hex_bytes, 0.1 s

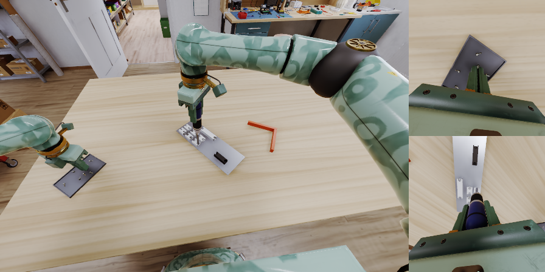R -26 339 364, 0 100 1, -45 1 -89, 33. L -451 496 252, 0 100 0, 99 0 -12, 2. Base. Camera 520, 0 78 63, 100 0 0

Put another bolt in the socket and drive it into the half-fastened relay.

800800800800800800CA88168647AE80481D813FFF800800800
